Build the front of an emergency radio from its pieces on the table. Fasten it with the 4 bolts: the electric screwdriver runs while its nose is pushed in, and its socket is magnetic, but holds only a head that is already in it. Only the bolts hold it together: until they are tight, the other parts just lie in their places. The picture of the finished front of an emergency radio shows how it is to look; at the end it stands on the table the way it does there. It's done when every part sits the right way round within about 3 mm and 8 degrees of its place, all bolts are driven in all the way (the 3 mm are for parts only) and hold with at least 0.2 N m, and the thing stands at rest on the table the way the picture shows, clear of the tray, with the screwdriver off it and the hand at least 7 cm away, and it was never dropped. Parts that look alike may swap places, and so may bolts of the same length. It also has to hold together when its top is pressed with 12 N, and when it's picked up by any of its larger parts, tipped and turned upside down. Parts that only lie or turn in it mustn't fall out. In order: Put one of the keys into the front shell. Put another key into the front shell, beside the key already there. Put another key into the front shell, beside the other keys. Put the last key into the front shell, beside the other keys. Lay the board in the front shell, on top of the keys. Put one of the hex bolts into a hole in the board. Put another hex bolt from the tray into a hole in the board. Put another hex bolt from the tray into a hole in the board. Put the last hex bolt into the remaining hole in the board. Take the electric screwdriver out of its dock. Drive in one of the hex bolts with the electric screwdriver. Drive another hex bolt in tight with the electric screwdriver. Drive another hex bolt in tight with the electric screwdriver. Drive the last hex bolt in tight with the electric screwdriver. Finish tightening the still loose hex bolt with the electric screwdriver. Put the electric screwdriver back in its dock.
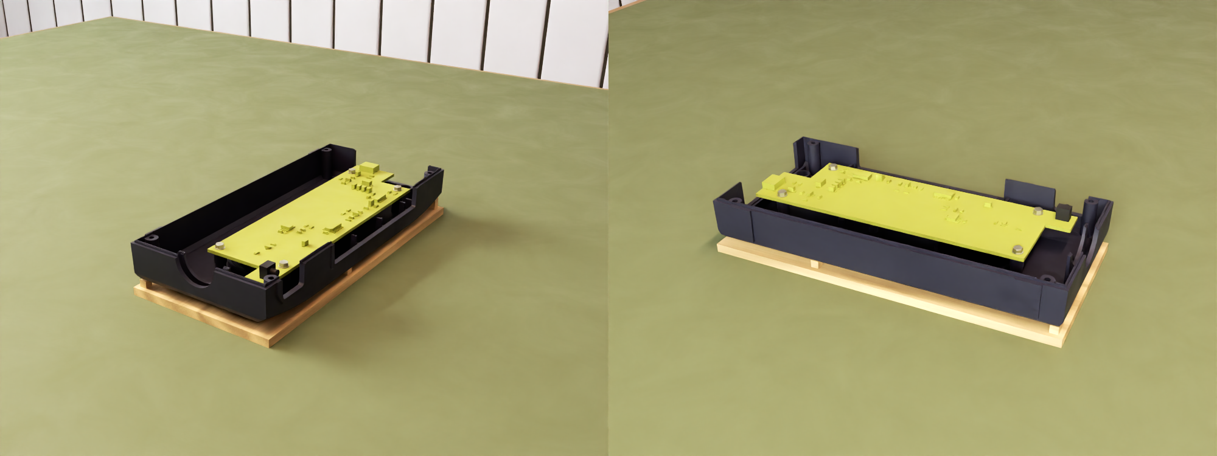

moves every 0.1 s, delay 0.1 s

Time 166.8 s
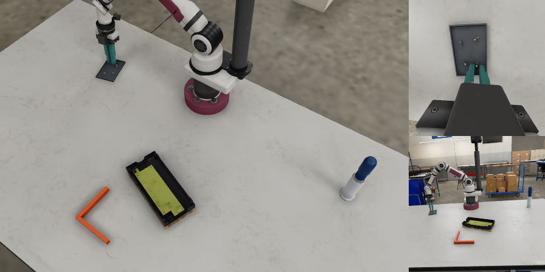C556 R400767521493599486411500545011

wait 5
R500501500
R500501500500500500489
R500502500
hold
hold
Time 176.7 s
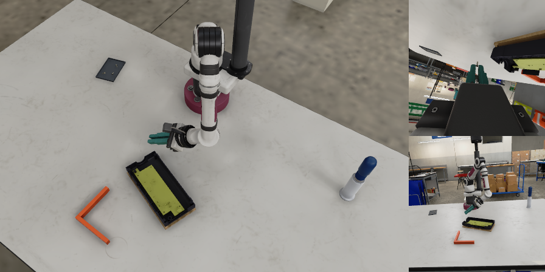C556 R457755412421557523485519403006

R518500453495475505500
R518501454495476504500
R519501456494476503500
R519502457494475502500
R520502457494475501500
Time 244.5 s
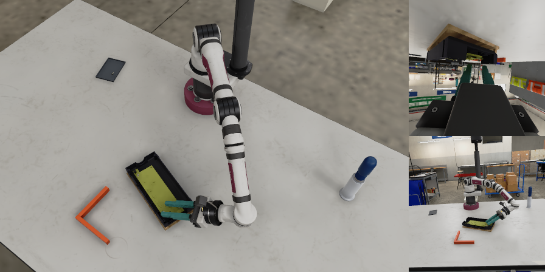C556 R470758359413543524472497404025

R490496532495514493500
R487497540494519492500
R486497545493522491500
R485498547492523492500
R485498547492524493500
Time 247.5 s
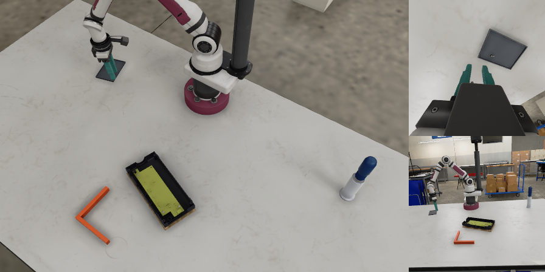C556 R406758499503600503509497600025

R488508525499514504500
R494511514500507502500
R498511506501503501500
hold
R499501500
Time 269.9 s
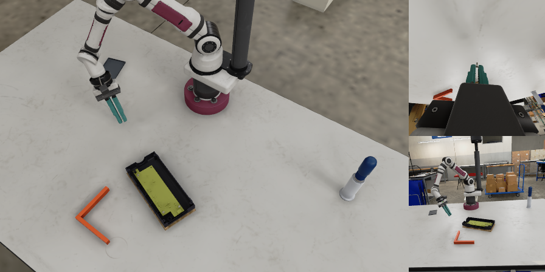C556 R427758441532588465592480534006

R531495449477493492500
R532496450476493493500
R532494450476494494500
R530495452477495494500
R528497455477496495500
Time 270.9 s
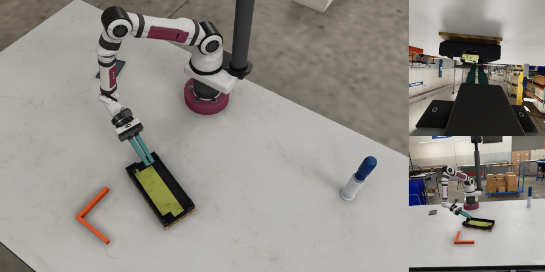C556 R453759398555542427581497559006

hold
R500501500
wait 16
R500501501
R499503502499499501500
R499504502499499502500
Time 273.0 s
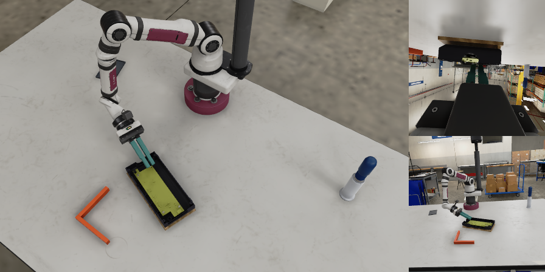C556 R453760398554542427581497559006

hold
hold
hold
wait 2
R500501500
R500503500501501501500
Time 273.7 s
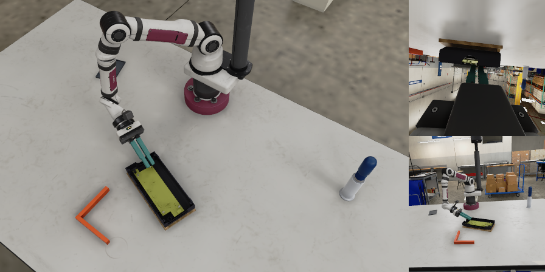C556 R453761398554542427580499560006

R500503500
hold
hold
hold
hold
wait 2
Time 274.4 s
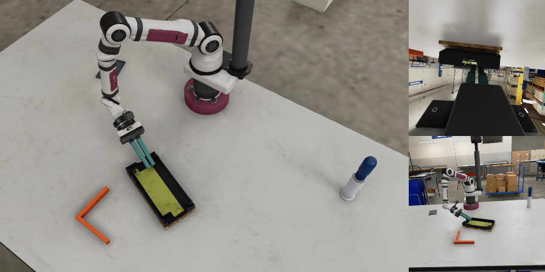C556 R453762398553543427581499559006

R499500500499500499500
hold
hold
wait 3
R500501500
R500503500
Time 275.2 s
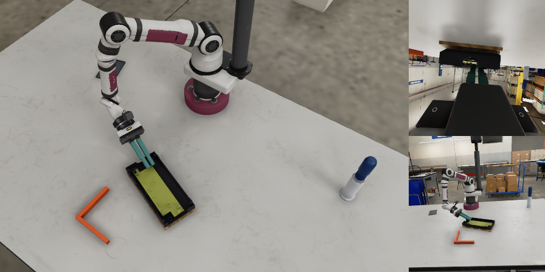C556 R453762398554542427581499559006

R500505500500499501500
hold
hold
hold
hold
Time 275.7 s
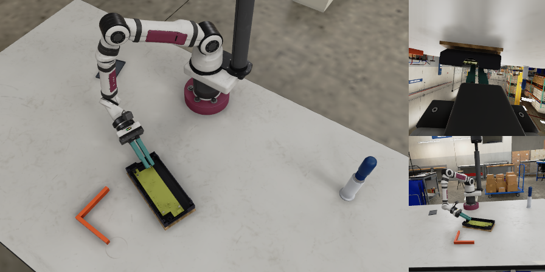C556 R453762398554541427580500559006

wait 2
R501502501
R501501501502500501514
R501500500501500501505
hold
R500500500
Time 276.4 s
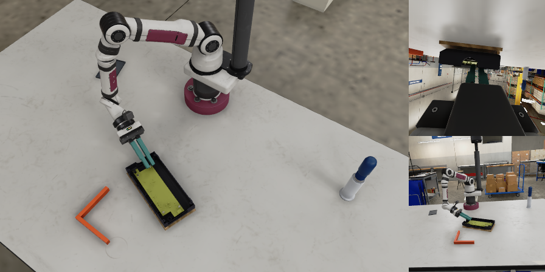C556 R453762398554542427581500559011

hold
hold
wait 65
R500500500500500500506
hold
hold
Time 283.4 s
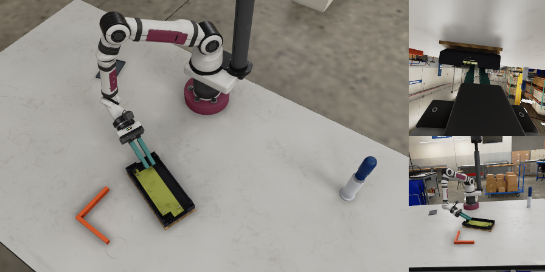C556 R453762398554543427580500559011

hold
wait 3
R500500500501500502500
R501500500501500505500
R502500500501500508500
R502500500502500511500
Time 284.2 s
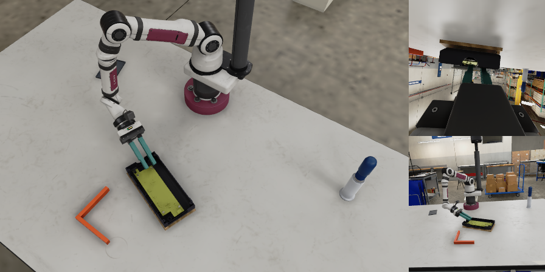C556 R453762398552545428580502559017

R501501500502500513500
R501501499502500513500
R501501499502500514500
R502501500503500514500
R502501500502500512500
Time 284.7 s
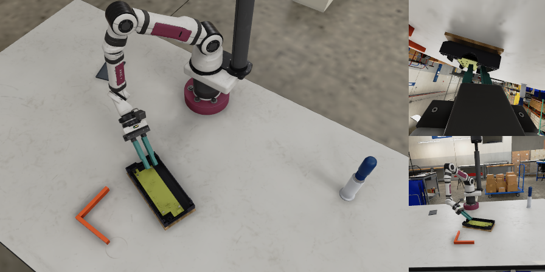C556 R453762398540558429578519560017

R501501500502500509500
R501500499501500506500
R500500499501500503500
hold
hold
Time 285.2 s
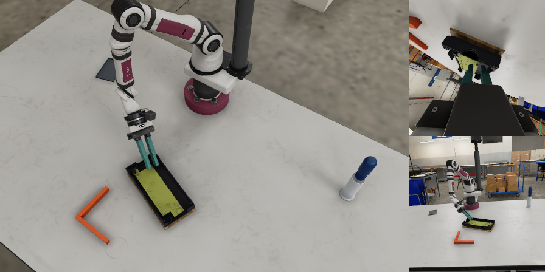C556 R454762398530566431575529560017

hold
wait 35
R500498500500500501500
R500493500
R500490500502500501500
R499490499506500503500
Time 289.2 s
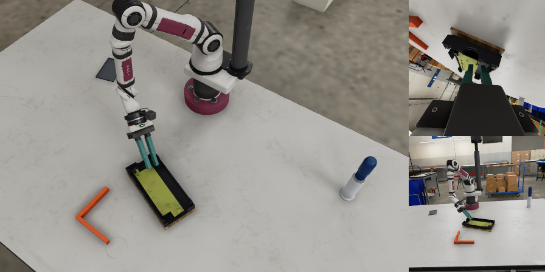C556 R454761398530566431574529560017

R498491498511500506500
R497491498518499509500
R496492499522499512500
R495495501524500513500
R496498502524500513500
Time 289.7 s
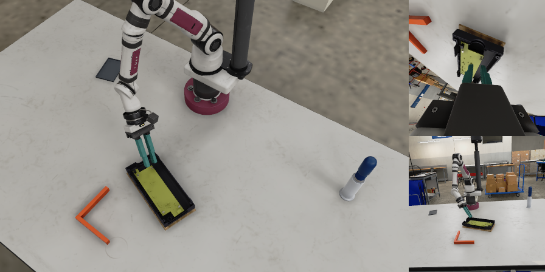C556 R453755398521585451570522568017

R498502501524500513500
R501506500524500513500
R503509500523500512500
R505511500522500512500
R504509499517500509500
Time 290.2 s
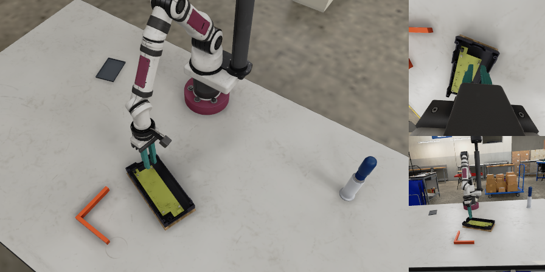C556 R453755398499600493565506576017

R503506499511500506500
R501503500505500503500
hold
hold
R500500500500500500500
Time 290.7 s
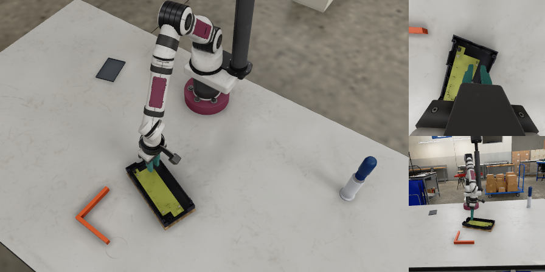C556 R455757397489599511565499576017

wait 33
R501501500500500500494
R501503500
R500504500
R500505500
R500504500
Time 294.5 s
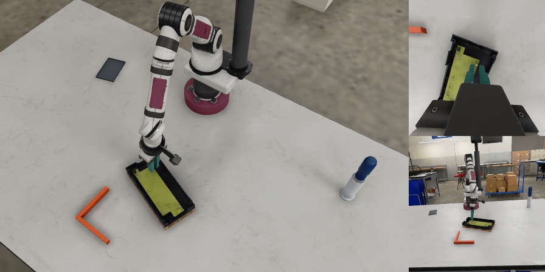C556 R455758397489599511565499576011

R500503500
R500502500
R500502499
R500502499
R500502500
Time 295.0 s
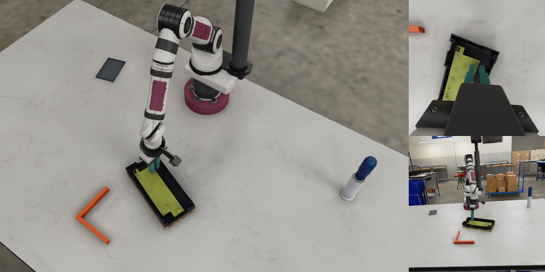C556 R455760397489599511565499576011

R500502500
R500502500
R500502500
R500503500
R500500500
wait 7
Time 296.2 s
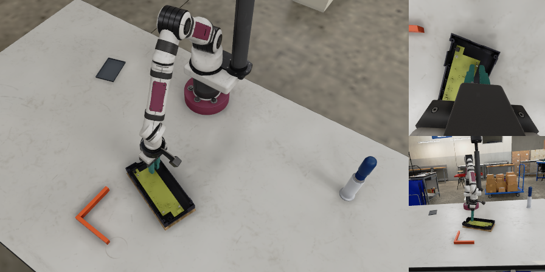C556 R455761397489599511565499576011

hold
hold
hold
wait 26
R500501500500500500489
hold
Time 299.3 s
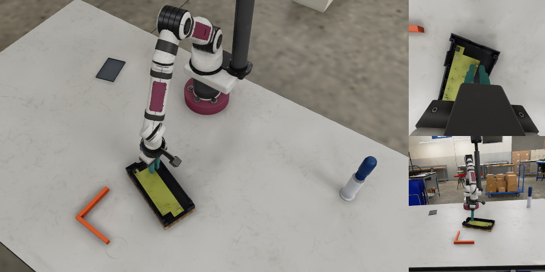C556 R455761397489599511565499576011

hold
hold
hold
hold
hold
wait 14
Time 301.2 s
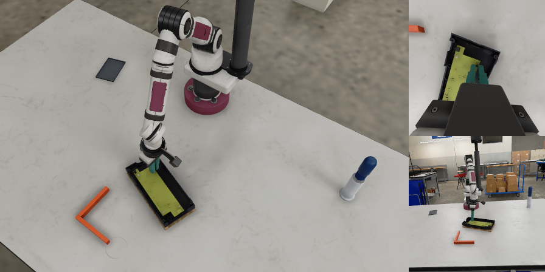C556 R455761397488599511565499576006

hold
R500497500
R500492500
R499488499497501498500
R497487498494501495500
R495488497489502491500
R494490496484504487500
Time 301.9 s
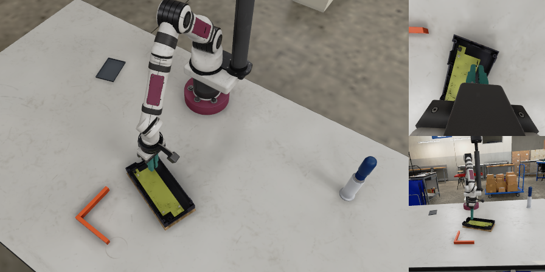C556 R454756396494600504566501576006

R494491496480505483500
R494492495477505481500
R496493495476505479500
R500496496476505479500
R502498498476505478500
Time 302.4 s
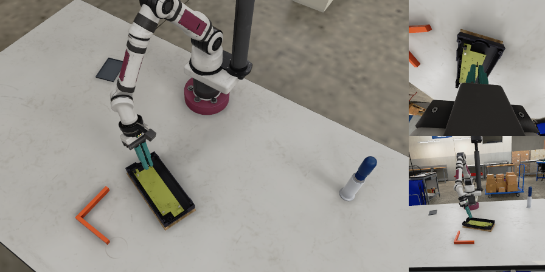C556 R451753395522593470573505568006

R503501502477505478500
R502502505478504479500
R501503508479503480500
R500504508483502483500
R501505507488502487500
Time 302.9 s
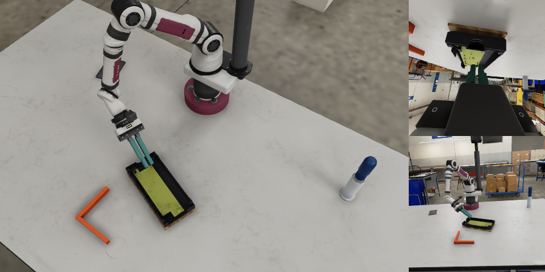C556 R452756396549558435580501560006

R501507505493501492500
R502509503496500496500
R502508501
hold
hold
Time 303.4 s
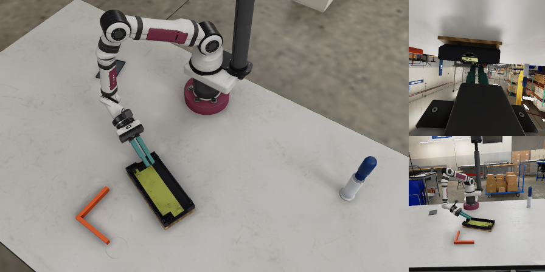C556 R453760399555541427581497559006

hold
hold
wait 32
R499502500
R499504500499500501500
hold
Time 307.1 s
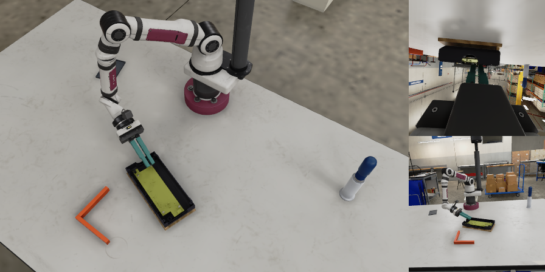C556 R453761399555541427581497559006

R500501500
hold
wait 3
R500502500501499501500
R500503500
R500502500
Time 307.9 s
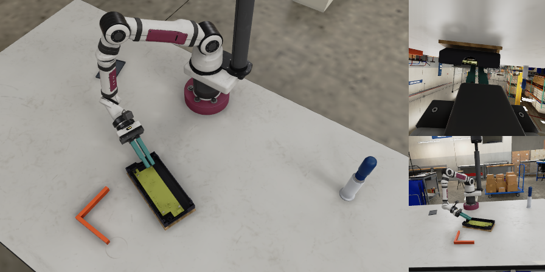C556 R453761399555542428580499560006

hold
hold
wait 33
R500501500500500501500
R500499501499499502500
R500498501
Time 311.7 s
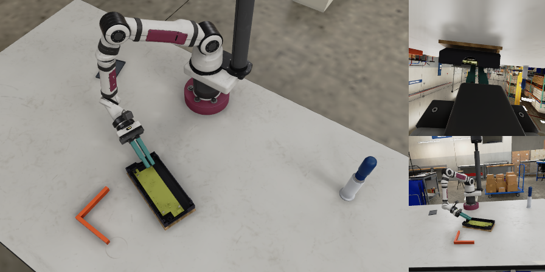C556 R453761399555542427580499560006

hold
hold
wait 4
R500502500
R500503500
R500502500
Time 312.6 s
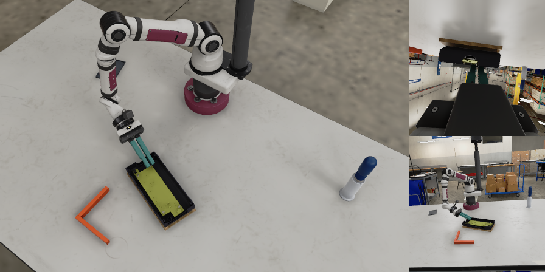C556 R453761399555542427580500560006

hold
hold
hold
hold
hold
